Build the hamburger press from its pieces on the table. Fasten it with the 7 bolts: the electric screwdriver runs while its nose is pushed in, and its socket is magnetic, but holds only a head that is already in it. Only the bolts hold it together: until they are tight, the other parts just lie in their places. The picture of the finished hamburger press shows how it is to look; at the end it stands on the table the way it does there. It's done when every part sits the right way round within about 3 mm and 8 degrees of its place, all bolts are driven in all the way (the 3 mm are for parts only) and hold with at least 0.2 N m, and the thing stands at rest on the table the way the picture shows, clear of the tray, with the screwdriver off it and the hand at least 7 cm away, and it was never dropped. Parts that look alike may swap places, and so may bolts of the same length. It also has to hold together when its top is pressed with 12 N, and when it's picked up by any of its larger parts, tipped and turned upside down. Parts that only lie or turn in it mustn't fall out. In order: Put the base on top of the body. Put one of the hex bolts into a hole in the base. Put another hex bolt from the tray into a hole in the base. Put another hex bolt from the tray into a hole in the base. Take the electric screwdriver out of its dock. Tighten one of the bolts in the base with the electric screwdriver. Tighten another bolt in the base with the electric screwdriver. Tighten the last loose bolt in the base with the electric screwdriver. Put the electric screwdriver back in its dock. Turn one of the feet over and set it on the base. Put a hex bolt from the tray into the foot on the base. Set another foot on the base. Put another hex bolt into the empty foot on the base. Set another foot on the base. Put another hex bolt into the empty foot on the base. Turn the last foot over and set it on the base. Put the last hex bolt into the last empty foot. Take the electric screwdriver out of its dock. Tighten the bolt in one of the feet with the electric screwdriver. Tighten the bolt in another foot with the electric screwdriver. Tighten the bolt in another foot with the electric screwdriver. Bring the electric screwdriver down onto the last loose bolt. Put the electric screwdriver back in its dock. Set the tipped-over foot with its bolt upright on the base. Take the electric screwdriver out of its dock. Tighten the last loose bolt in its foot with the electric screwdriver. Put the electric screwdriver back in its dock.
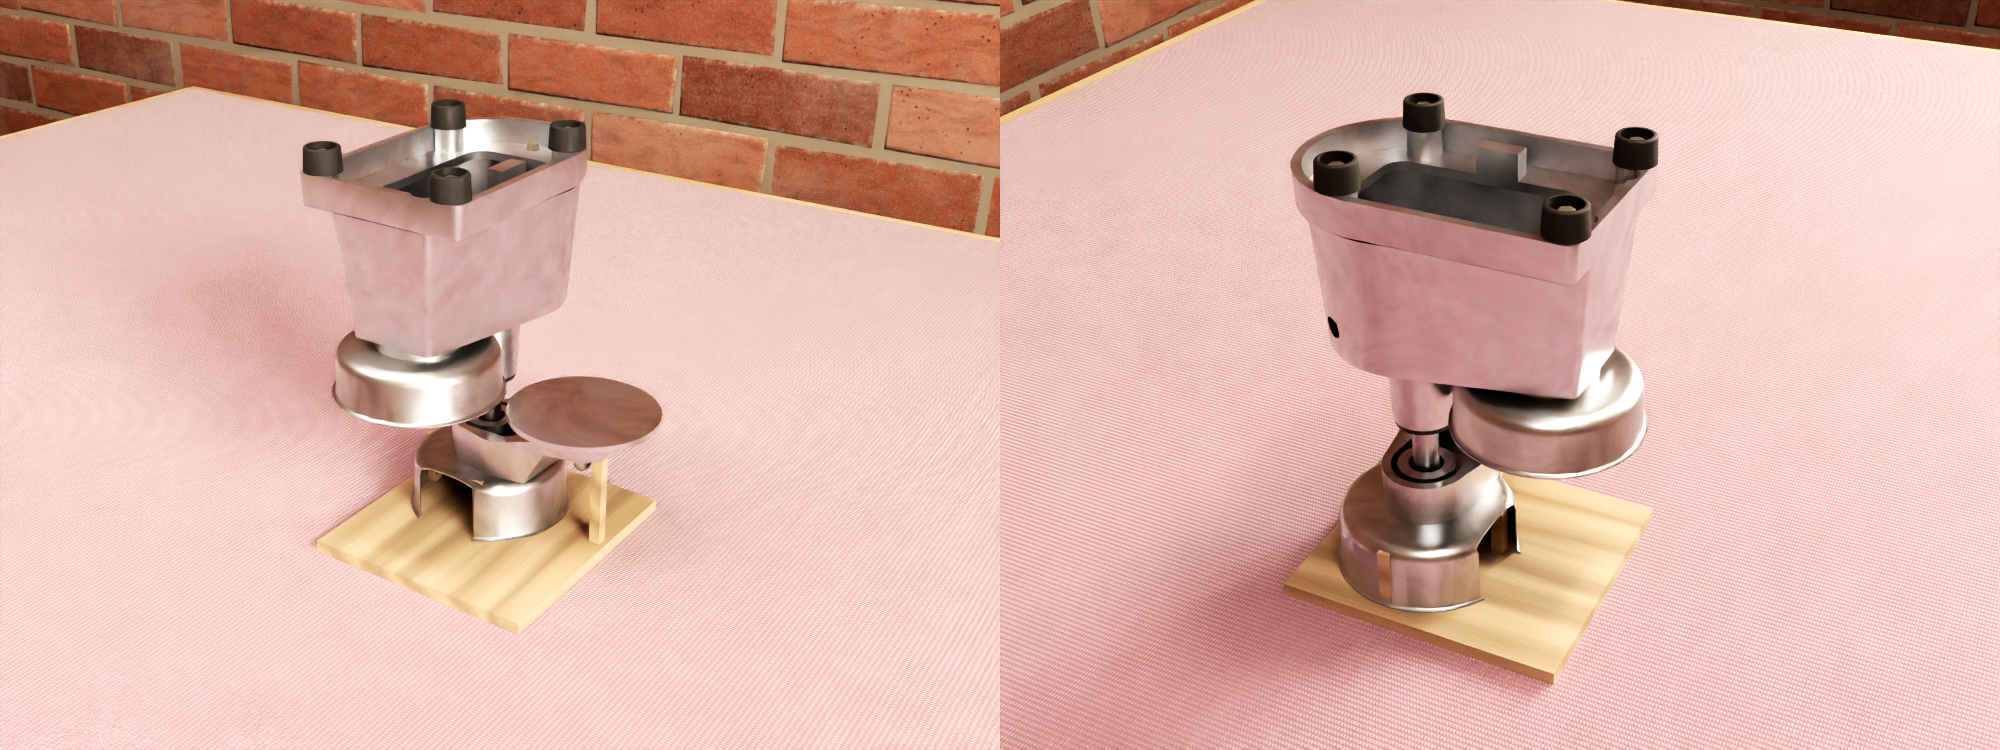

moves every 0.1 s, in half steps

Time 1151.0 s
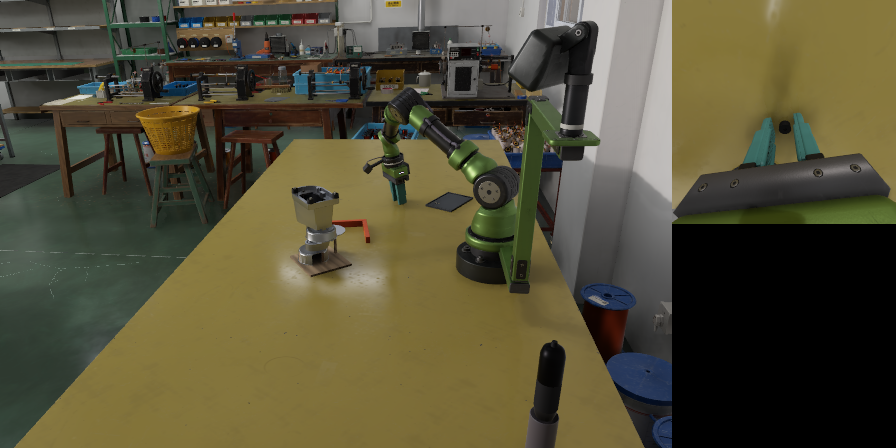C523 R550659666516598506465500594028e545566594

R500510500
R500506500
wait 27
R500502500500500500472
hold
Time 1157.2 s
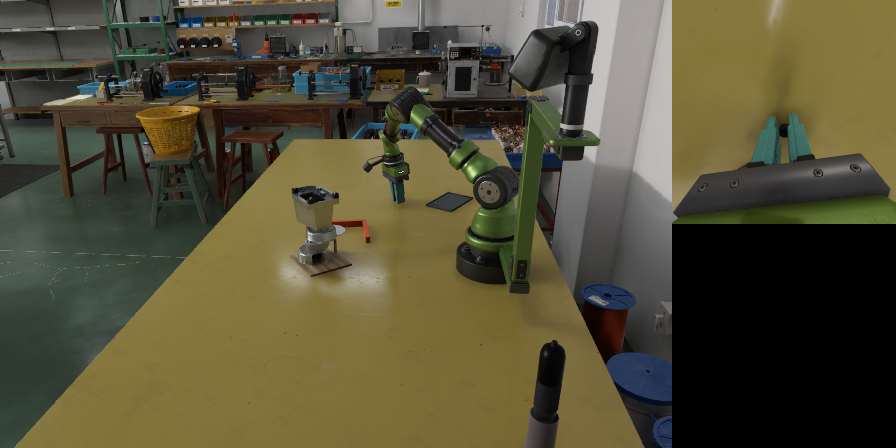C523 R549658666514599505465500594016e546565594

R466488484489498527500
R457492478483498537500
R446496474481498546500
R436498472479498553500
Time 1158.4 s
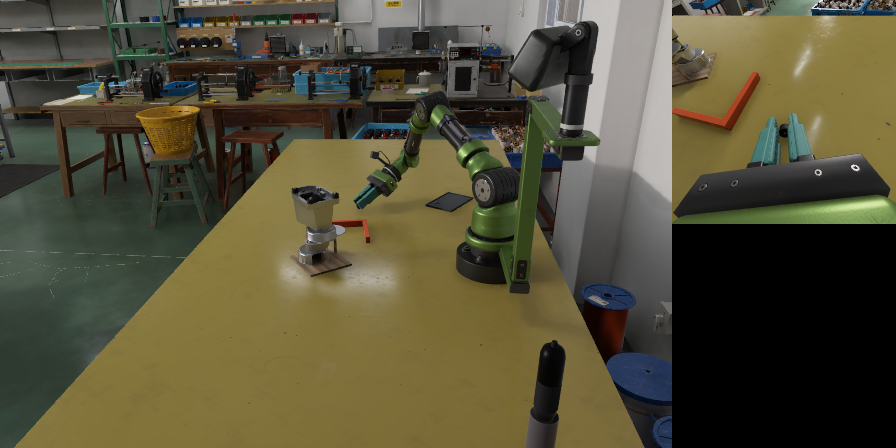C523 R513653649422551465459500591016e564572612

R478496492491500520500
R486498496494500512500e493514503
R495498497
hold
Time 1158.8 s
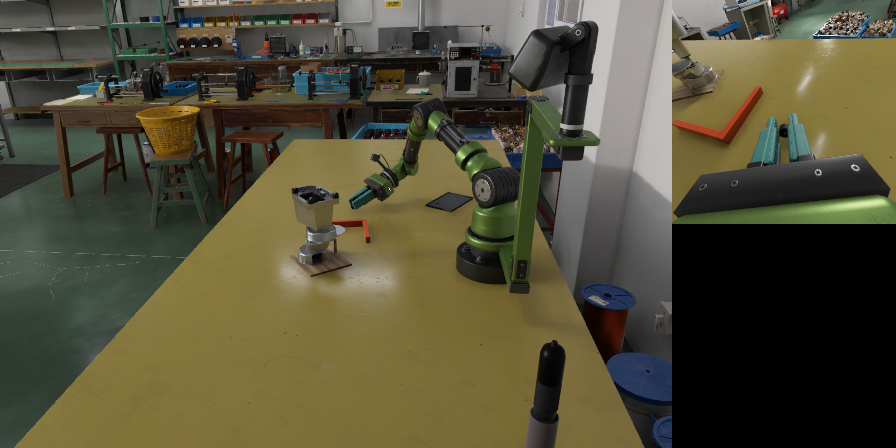C523 R510653647417541462458500591016e563576613

hold
R500500500500500500500
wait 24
R500502500
R500504500
R500508500
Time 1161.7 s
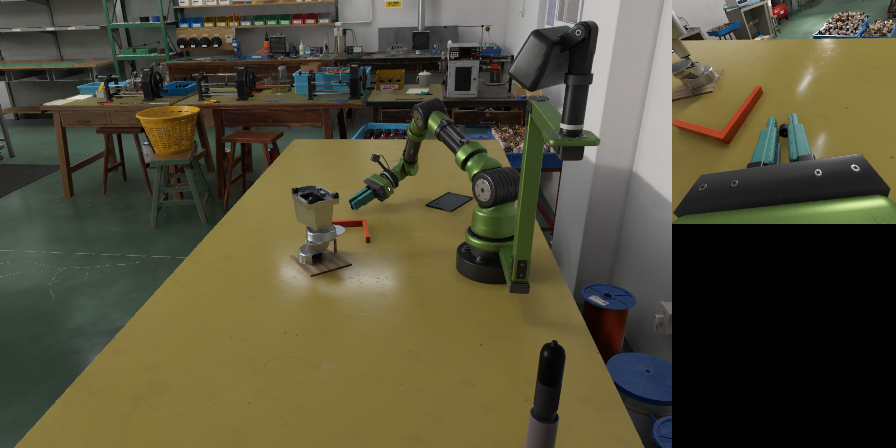C523 R510653647417541462458500591016e563576613

R500512500
R502514499
R502516499
R502512499
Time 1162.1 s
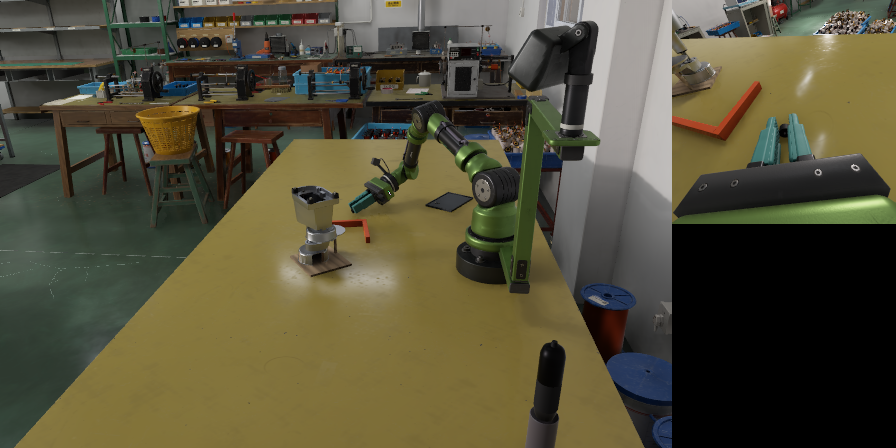C523 R510656647417541462458500591016e563578614

R500506500
R500504500
R500502500500500500515
R500500500500500500512
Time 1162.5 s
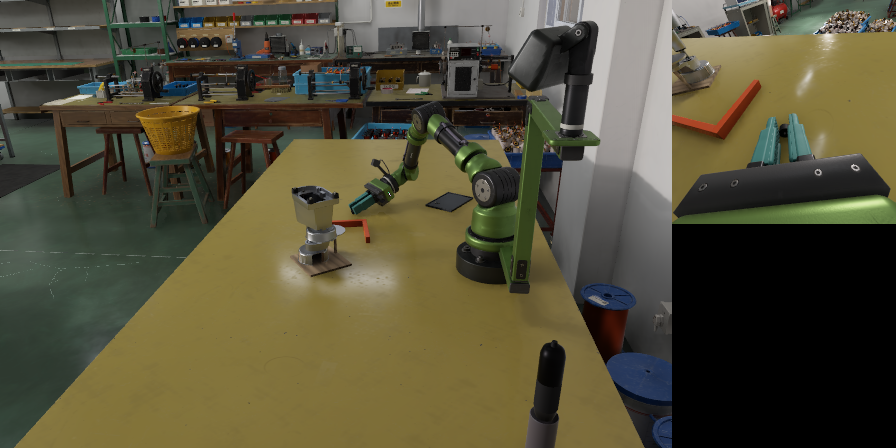C523 R510657647417541462459500591016e563578614

hold
hold
hold
R500500500502500499500
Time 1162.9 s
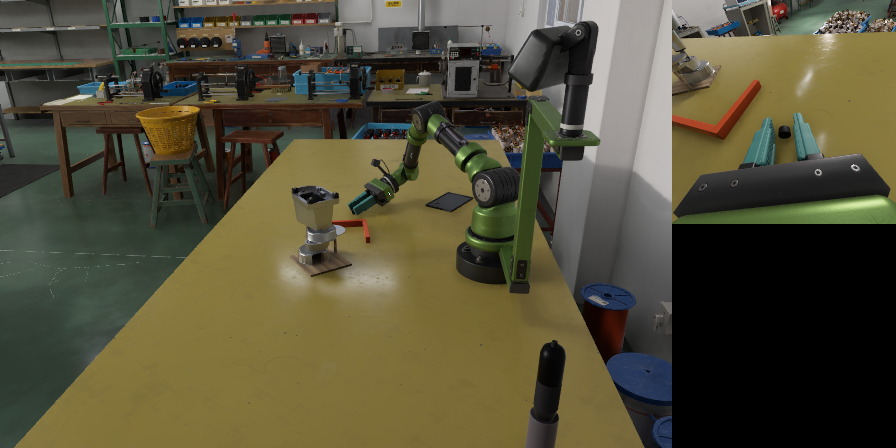C523 R510657647417541462459500591028e563578614

R500500500503500495500
R500500500507500487500
R500500500509500480500
R500500500510500474500
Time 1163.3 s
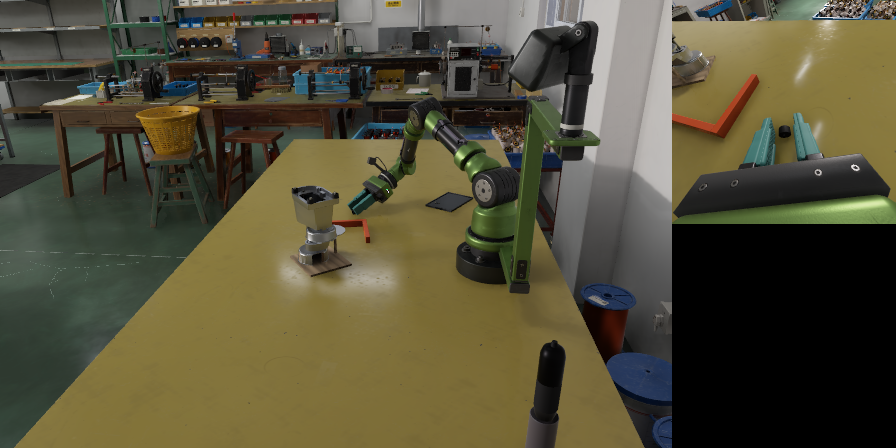C523 R510657647422552465459500591028e560575611

R500500500513500469500
R499500498515500467500
R499500498515500467500
R499502498515500467500
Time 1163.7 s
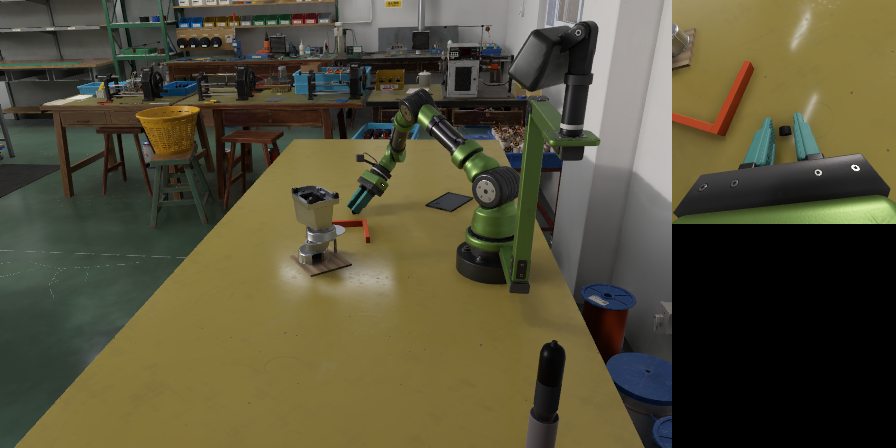C523 R510657647438573472459500591028e553568603

R497502500515500467500
R497502500515500467500
R497502500515500467500
R497502500515500467500
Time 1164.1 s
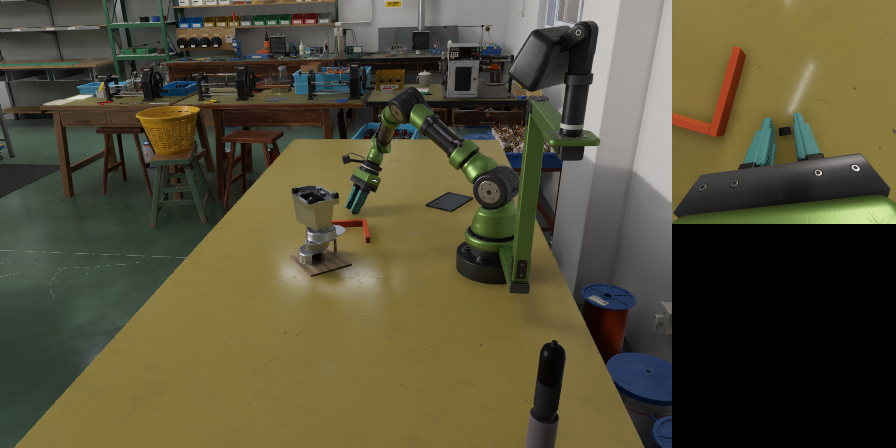C523 R509657647459589481459500591028e545565594

R497504500515500467500
R499504498515500467500
R500504500516500466500
R500504500516500466500
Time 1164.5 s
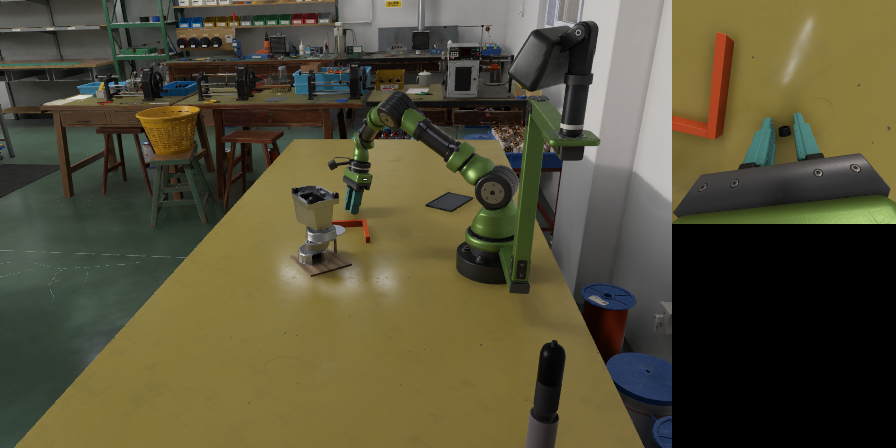C523 R509658647483598492459500591028e537567585

R499506498515500467500
R499504498515500470500
R500502500511500473500
R500502500509500480500
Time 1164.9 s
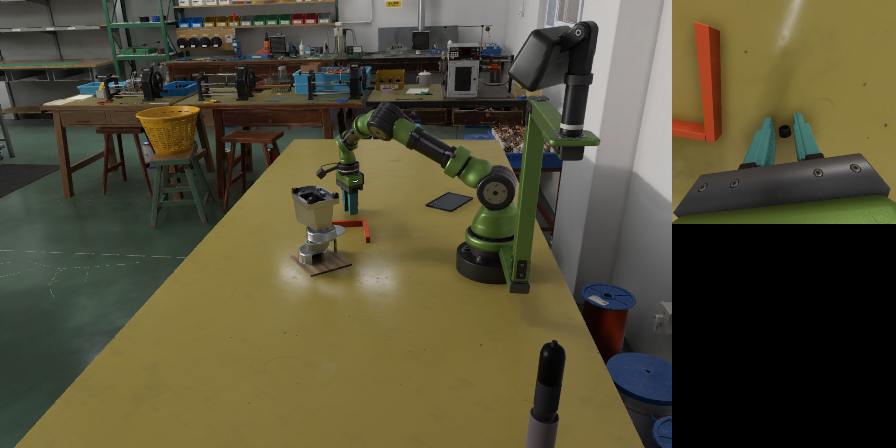C523 R509659647505600502459500591028e530572578

R500502500507500487500
hold
R500500500500500497500
hold
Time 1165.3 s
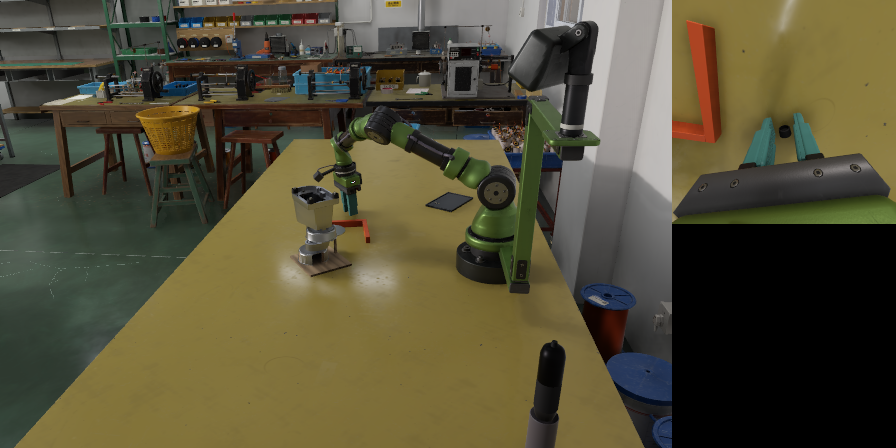C523 R509659646510599504459500591028e528574576

hold
Re522476518
hold
hold
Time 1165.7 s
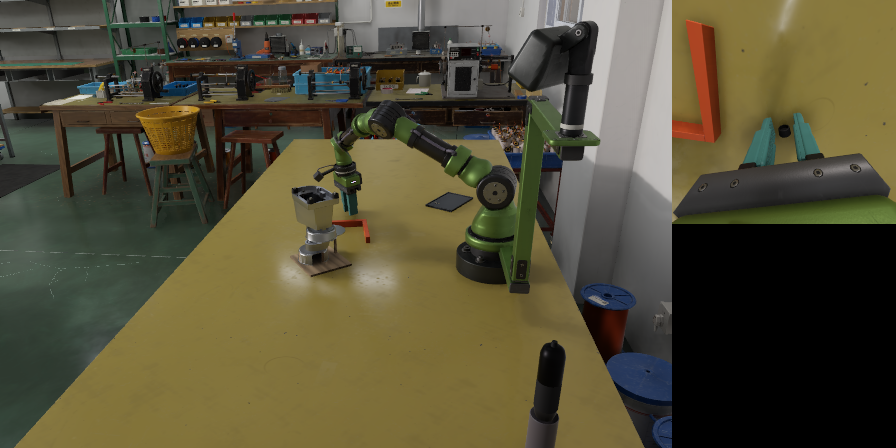C523 R509659647510599505459500591028e531571578

hold
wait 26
R500502500
R502504499
R502506499
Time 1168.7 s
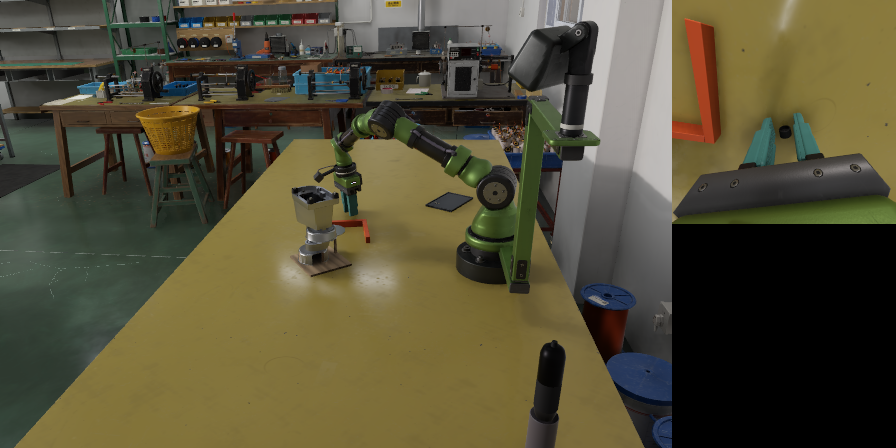C523 R509660646510599504459500591028e531571578

R500506500
R500508500500502500500
hold
R500502500
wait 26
R500504500500500500472
hold
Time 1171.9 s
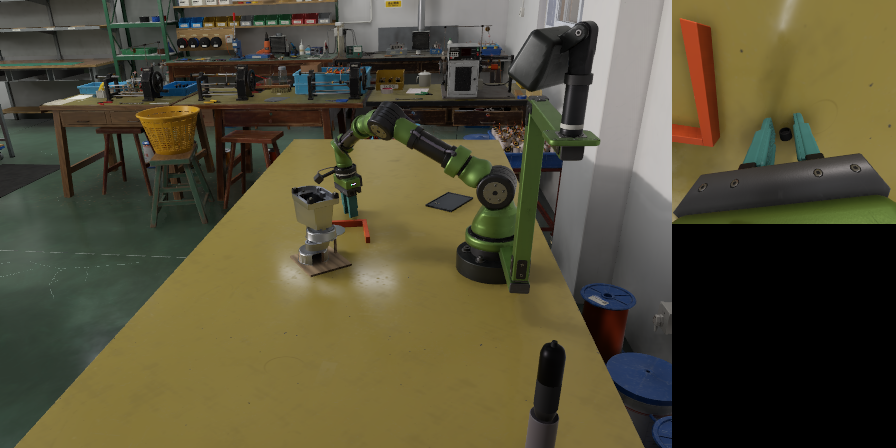C523 R509661646509599504459500591028e530572578

hold
hold
hold
hold
hold
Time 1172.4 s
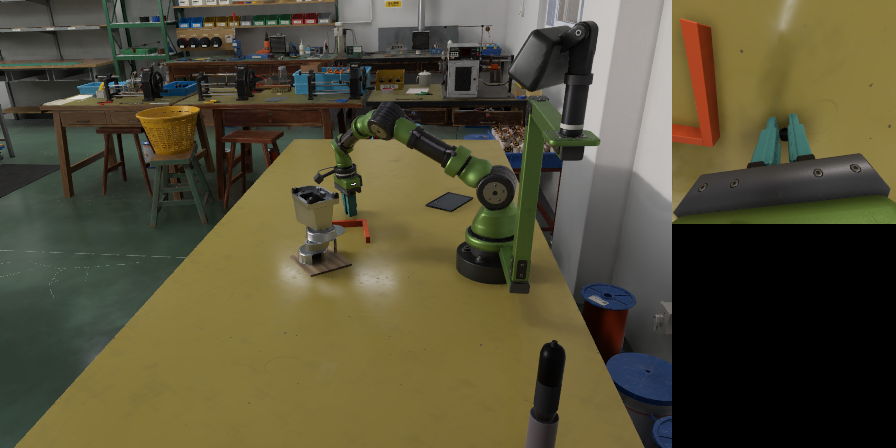C523 R509661646509599504459500591016e530572578

hold
hold
hold
hold
Re507494505
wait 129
R502502499
R500498500
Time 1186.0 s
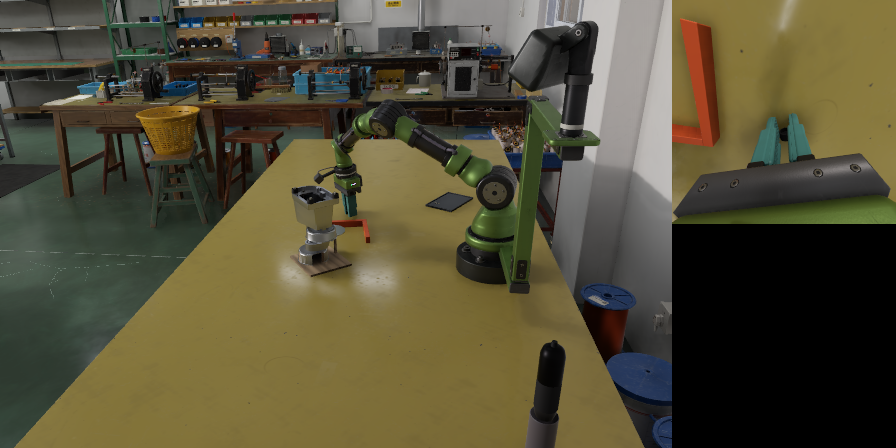C523 R509661646509599504459500591016e531571579

R502494499
R500486497
R498478491495498504500
R496470480491494508500
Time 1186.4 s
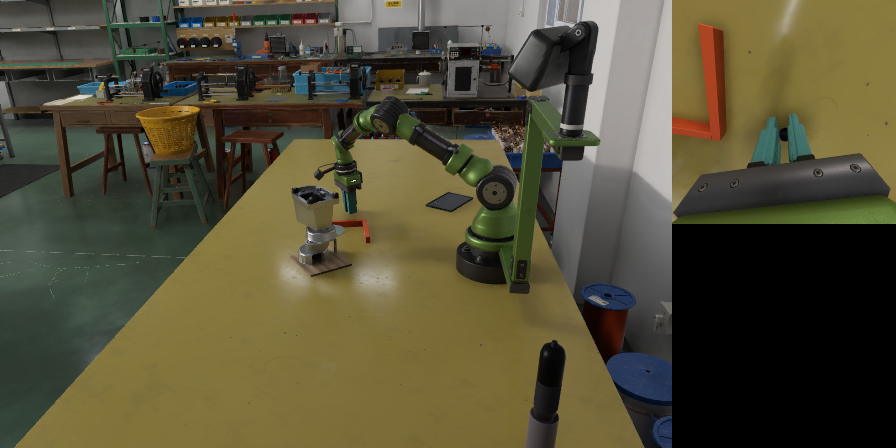C523 R509657645507600502458501591016e532569579

R495464465484492515500
R490456449478490520500
R487450433470486527500
R487444418464482532500
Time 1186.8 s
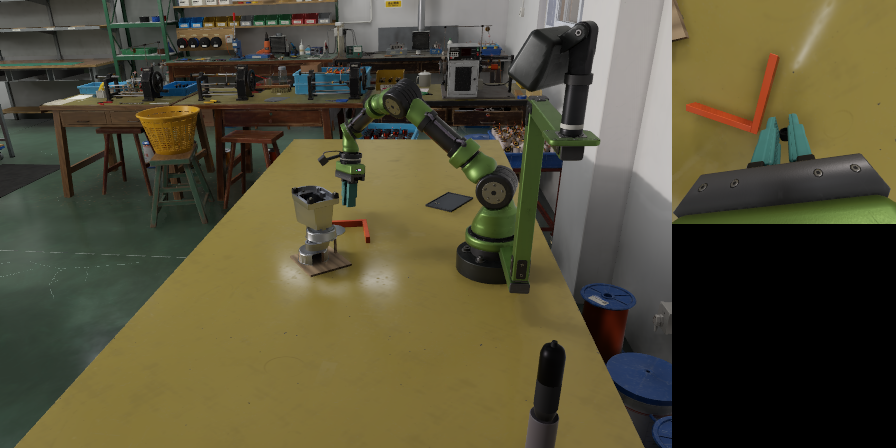C523 R506647632490598483449509585016e540558578

R488440409459480536500
R487438405457478540500
R489436404456478541500
R492434404455478539500
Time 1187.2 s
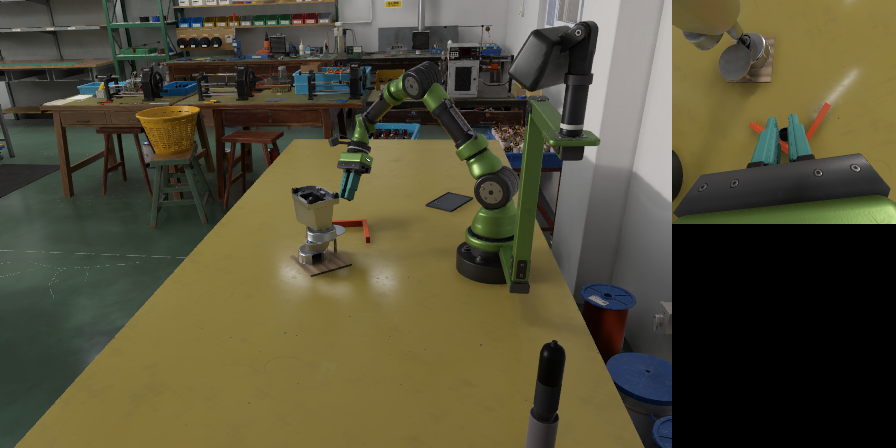C523 R504633611469582451432516571016e552548579

R495434404456478538500
R496432403456478538500
R495430404455478539500
R494428407456478541500
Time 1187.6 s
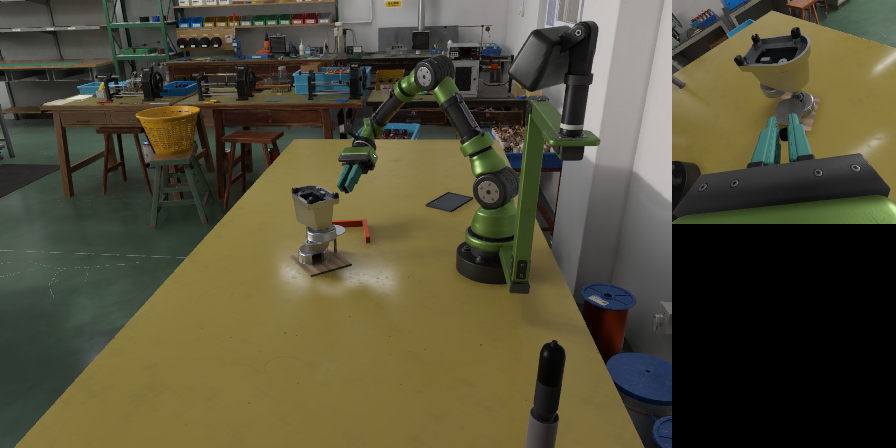C523 R503620593460554426418515556016e560544580

R495432411457478540500
R497438420459480536500
R499446432465482530500
R497456446473486524500
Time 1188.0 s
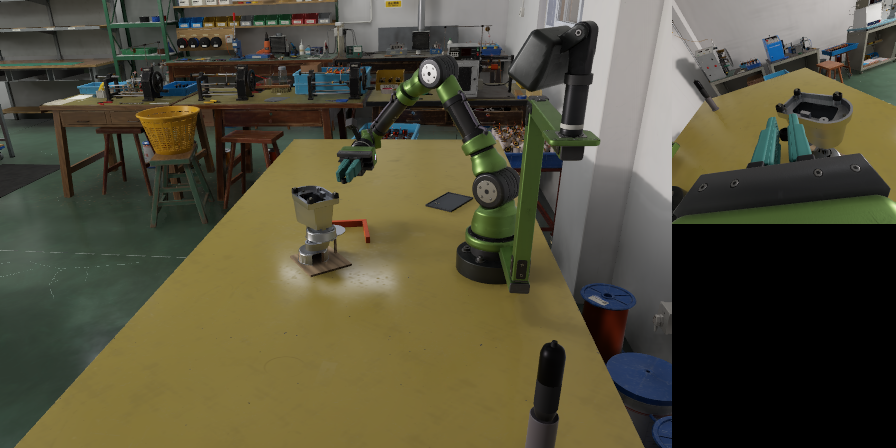C523 R502605573463516409408504538016e562544582

R500468462478490518500
R501480476486492511500
R500488487492496506500
hold
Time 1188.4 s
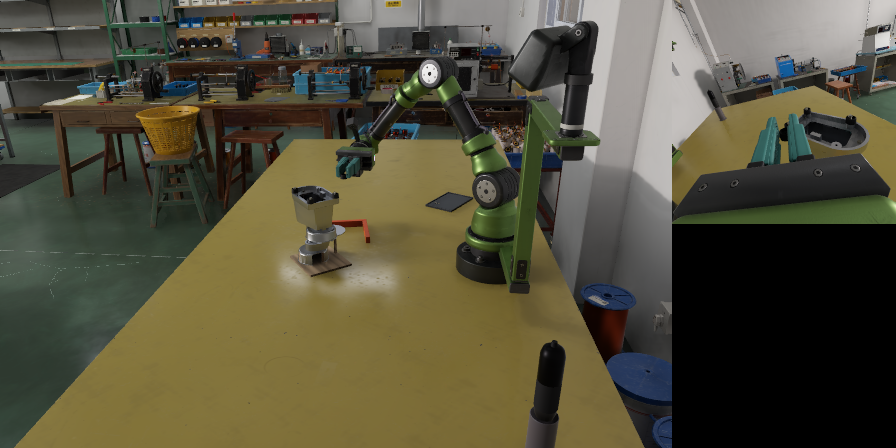C523 R502601569466505406406500534016e563544583

hold
hold
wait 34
R494500502
R487500506
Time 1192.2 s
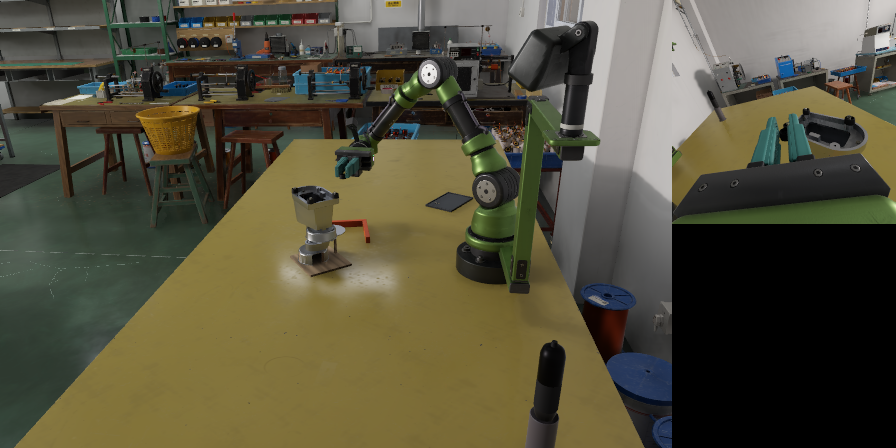C523 R501601569466505406406500534016e562545583

R473502509
R462502513
R454504516
R450504517
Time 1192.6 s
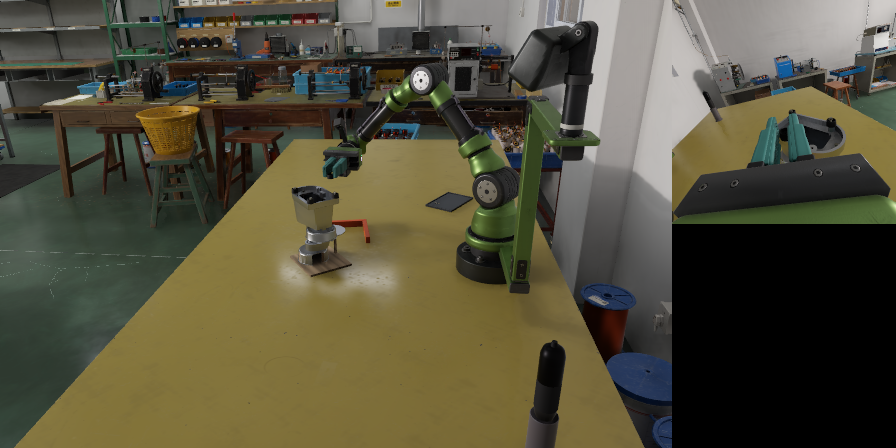C523 R493601572467505406406500533016e558549586

R456508515
R469512512
R481516508
R490518503
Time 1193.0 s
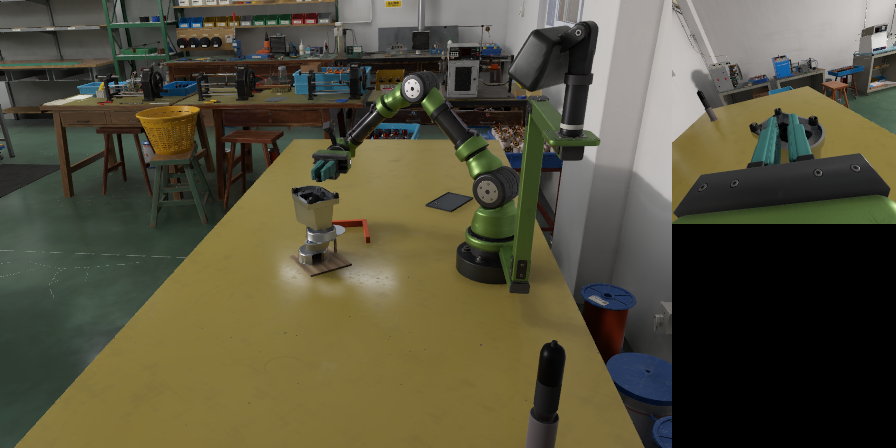C523 R486604574466505406406500534016e553554588

R496518501
R500518500
R500516500
R500512500
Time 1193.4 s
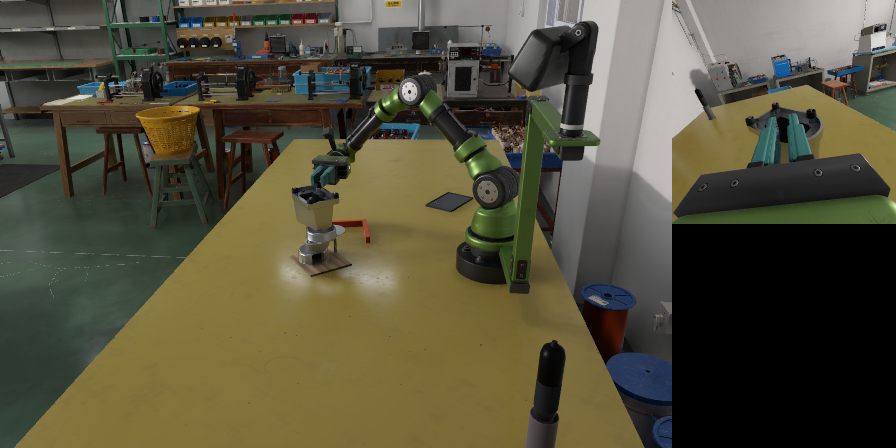C523 R486608574466505406406500534016e551556589

hold
R500504500
hold
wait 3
Re506502508
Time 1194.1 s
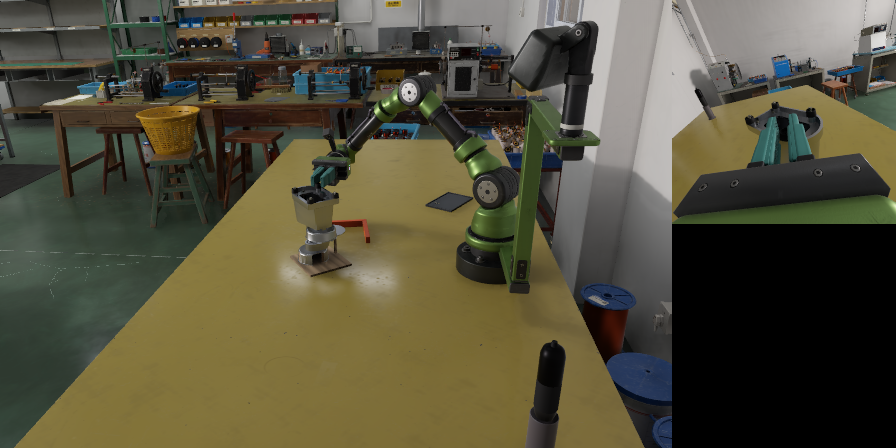C523 R486608574466505406406500534016e551556589

hold
hold
hold
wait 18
R502504499503500500515
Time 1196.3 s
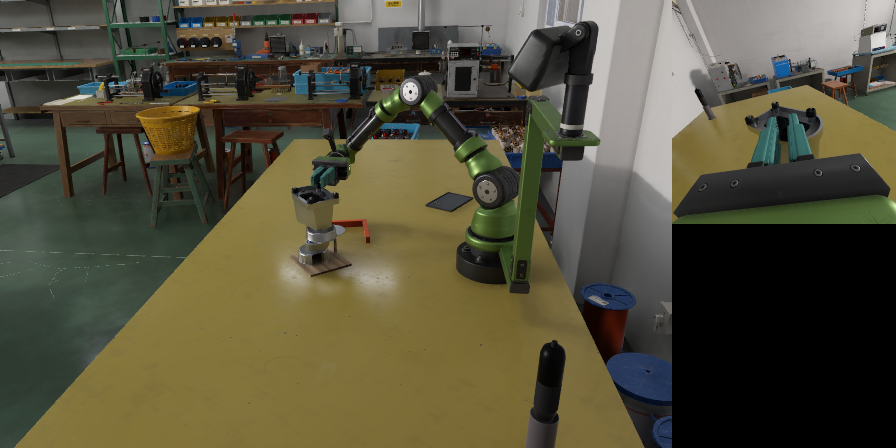C523 R486608574466504406406500534016e552556590

R502504499503500500510
hold
hold
hold
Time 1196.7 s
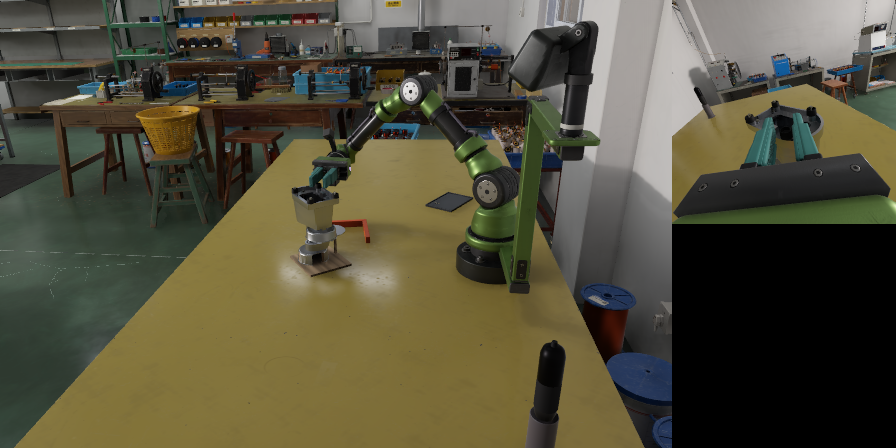C523 R486609574466505406406500534026e552556590

hold
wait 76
R500498500
R500496500
R501492502
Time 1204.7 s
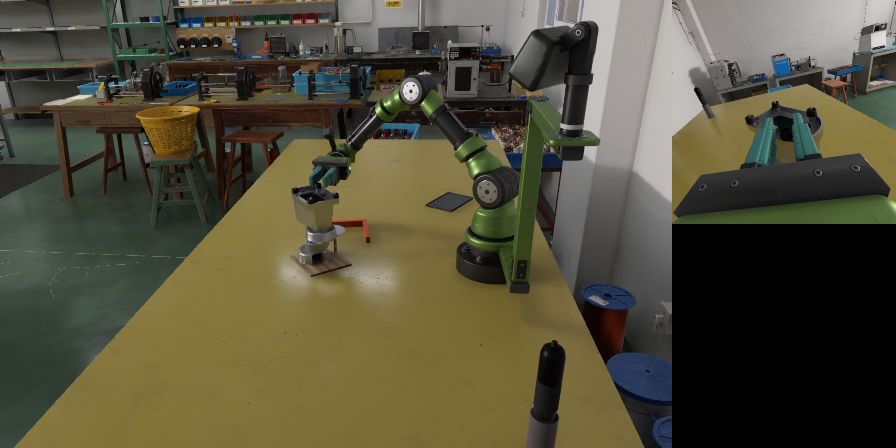C523 R486608574466506406406500534026e552556590

R501486502
R501482502
R503480503
R509484511502504496500
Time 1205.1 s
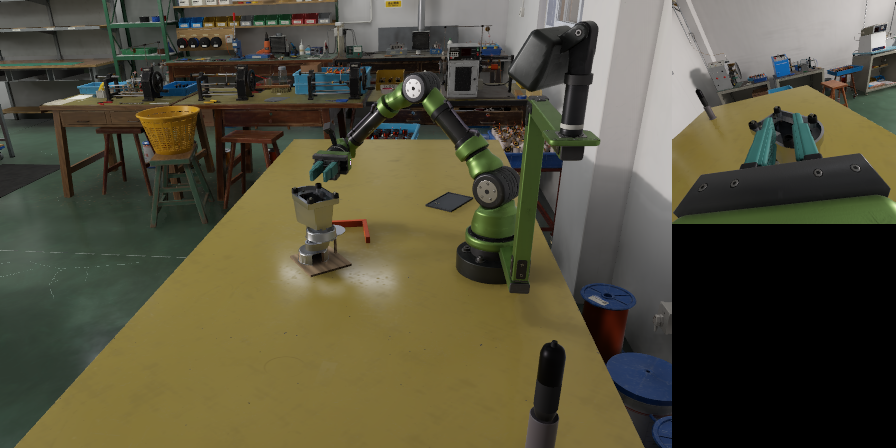C523 R487604575466506406406500534026e553554589

R516492520504508492510
R525502531506514488500
R536512541507518484500
R546524550509522480500
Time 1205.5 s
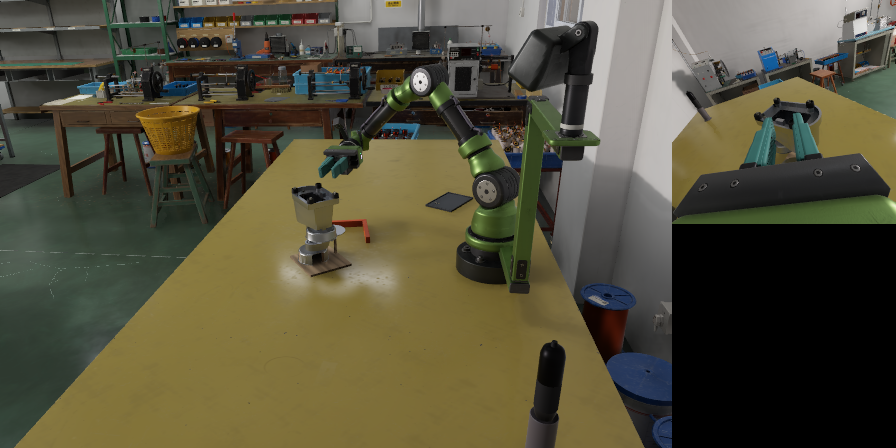C523 R493605583456515411411508546034e558550588

R555534558511524476500
R560538562513526474500
R563542565514528473500
R566542565514530473500
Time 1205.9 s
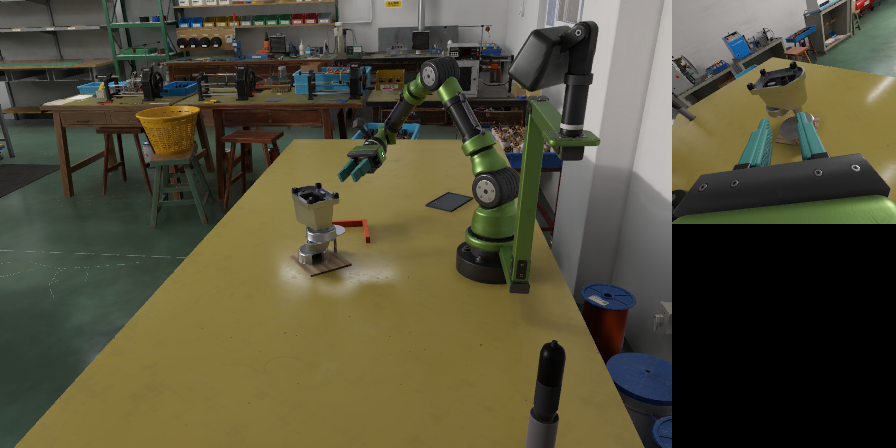C523 R507614597443533425426519565036e564545586

R568542566514528473500
R570540567514528473500
R571538569514528473500
R569538570514528473500
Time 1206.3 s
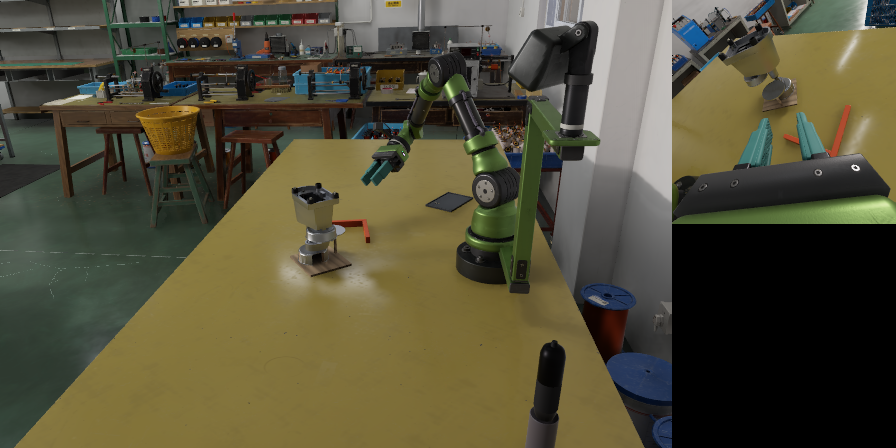C523 R523623612437552443447524581036e568543586

R568540568513530472500
R569542570513530472500
R569542573514528473500
R571542571514528473500
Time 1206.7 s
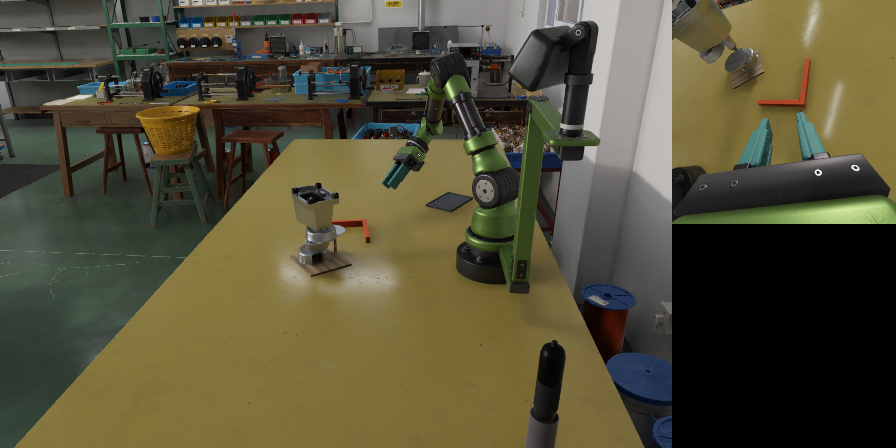C523 R538632628439570463472524593036e569544587

R571542569514530473500
R573542567516530472500
R574538569516528472500
R572538570514528473500
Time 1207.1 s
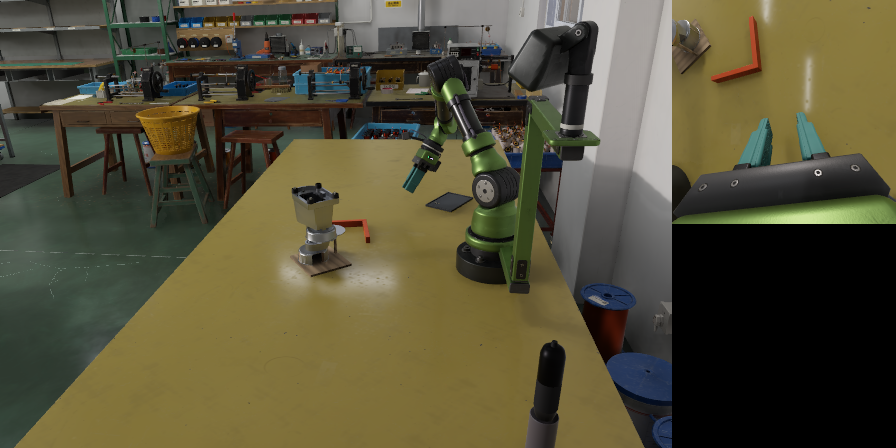C523 R555641643450585484498517599036e568546590

R572538570514530473500
R571538566513528474500
R566534560513526474500
R556528550511522478500
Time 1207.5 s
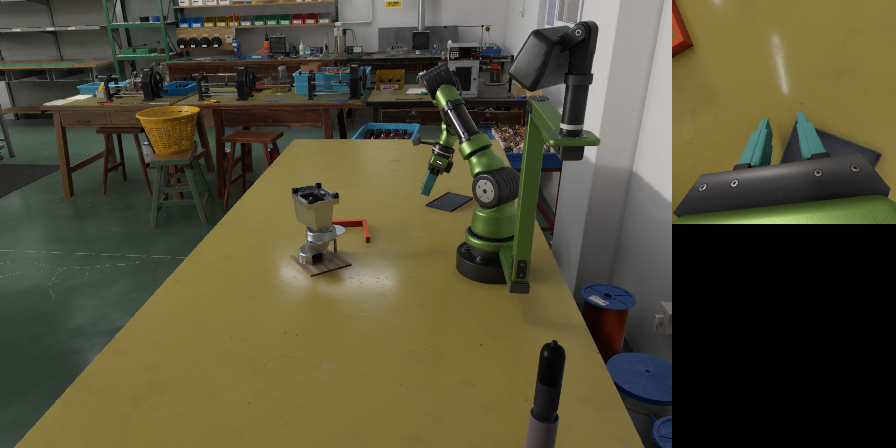C523 R569648656464593500519507598036e565552596

R543522540509516485500
R531516529507512489500
R517510517504508492500
R508506509503504495500
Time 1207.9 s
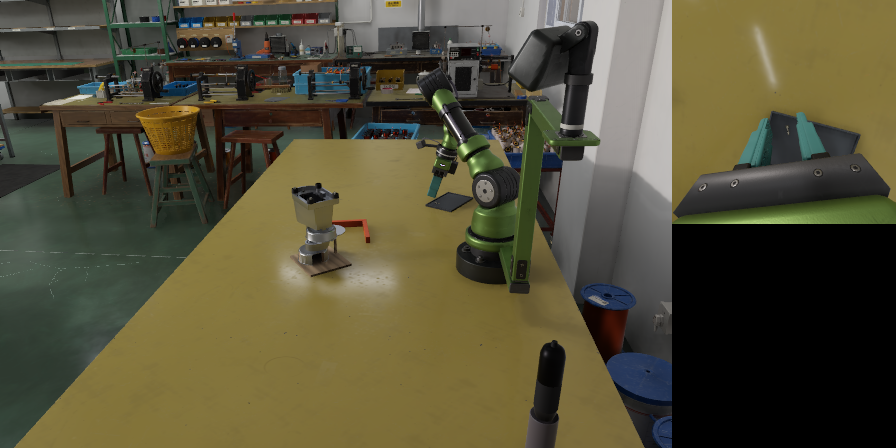C523 R576652663473596508529500596036e564555599

hold
hold
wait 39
R500500500500500500475
hold
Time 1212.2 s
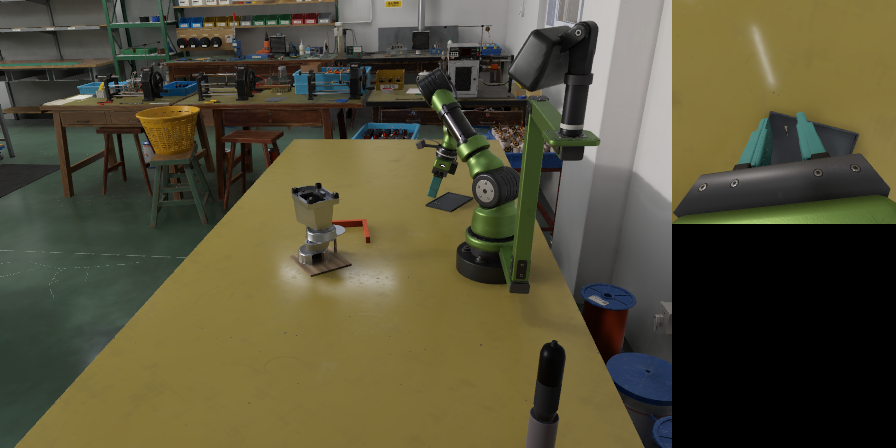C523 R576652663474596508529500596036e563555599

R500502500
R500508500
R502512499500498500500
R502514499
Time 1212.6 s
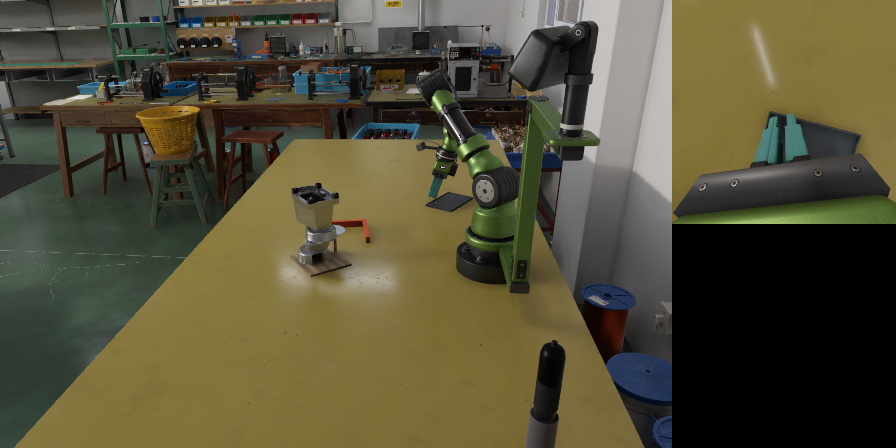C523 R576654663474596508528500596011e563556599

R500516500498498501500
R500516500
R500514500500498500500
R500512500
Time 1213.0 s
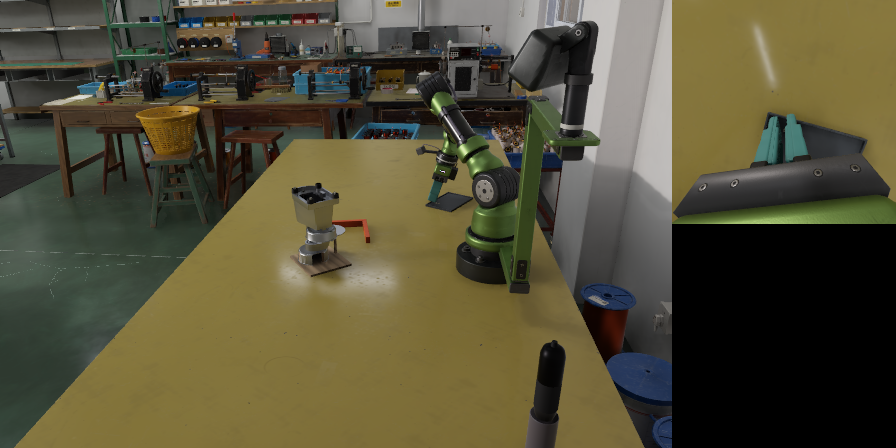C523 R576657663473596507527500596011e563558601

R500510500
R500508500
hold
R500502500
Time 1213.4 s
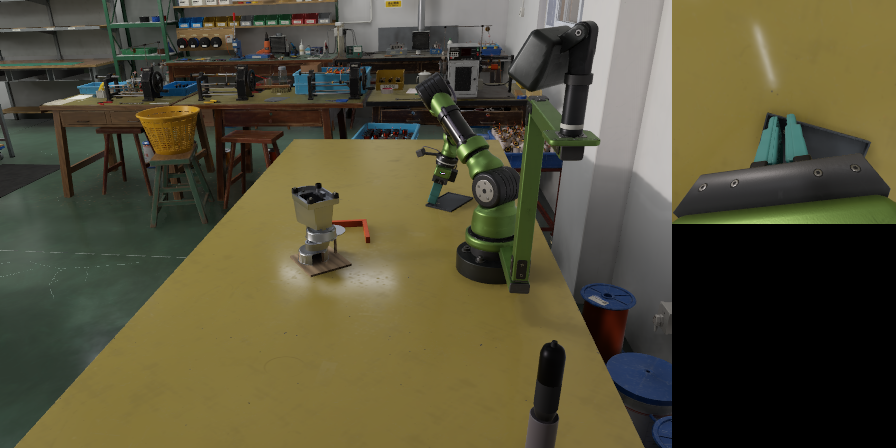C523 R576659663473596507527500596011e563559602

hold
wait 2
Re510494500
hold
hold
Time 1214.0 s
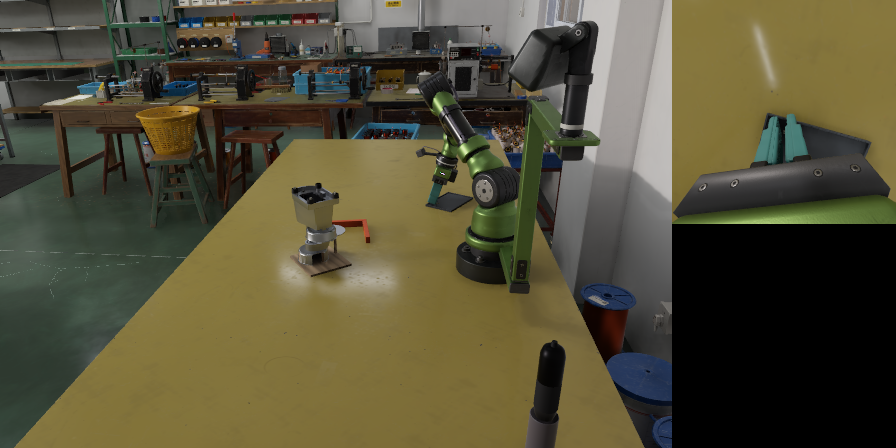C523 R576659663473596507527500596011e564558602

hold
hold
hold
hold
hold
hold
hold
hold
hold
hold
hold
hold
hold
hold
hold
hold
hold
hold
hold
hold
hold
R500500500500500500489
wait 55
R500498500
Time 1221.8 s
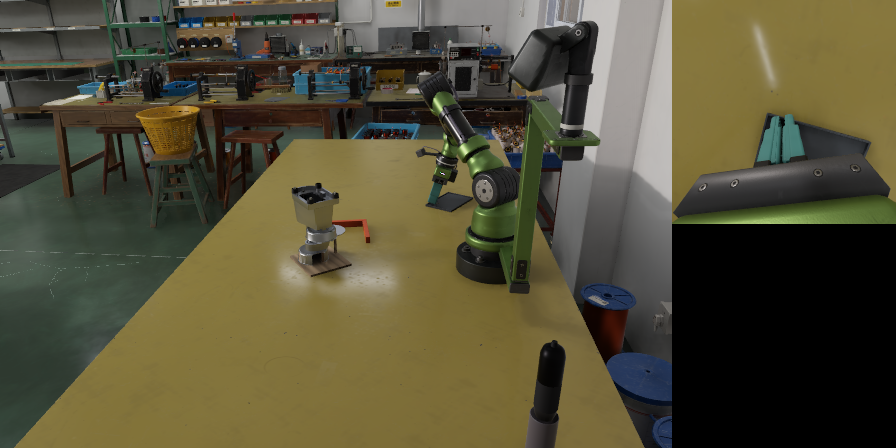C523 R576659663473596507527500596006e564558602

R500494500
R500490500
R500486500
R495482497498498501500
